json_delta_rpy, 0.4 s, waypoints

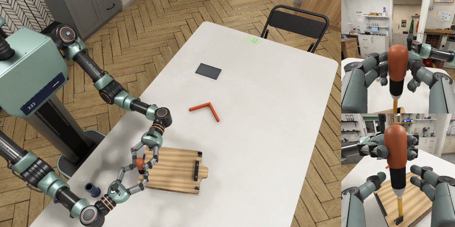R 646 -52 217, 18 98 -6, 98 -18 1, 43, tips 0 -31 145, 12 30 147, -12 30 146. L 646 -38 262, 15 -99 5, -99 -15 0, 26, tips 0 21 144, 12 -22 146, -12 -22 146. Base. Camera 949 -234 1088, -32 46 -83, 86 51 -5

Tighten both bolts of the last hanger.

{"right": {"position": {"x": 1.2, "y": 1.6, "z": -0.5}, "rotation": {"roll": -0.2, "pitch": 0.0, "yaw": 0.0}, "grip": 0.22, "thumb": {"thumb_x": 0.0, "thumb_y": 8.9, "thumb_z": 0.0}, "index": {"index_x": 0.0, "index_y": -8.7, "index_z": 0.0}, "middle": {"middle_x": 0.0, "middle_y": -6.9, "middle_z": 0.0}}, "left": {"position": {"x": 0.8, "y": 0.8, "z": -0.7}, "grip": 0.09, "thumb": {"thumb_x": 0.0, "thumb_y": -30.8, "thumb_z": -15.8}, "index": {"index_x": 0.0, "index_y": 26.0, "index_z": -11.0}, "middle": {"middle_x": 0.0, "middle_y": 26.3, "middle_z": -10.6}}}
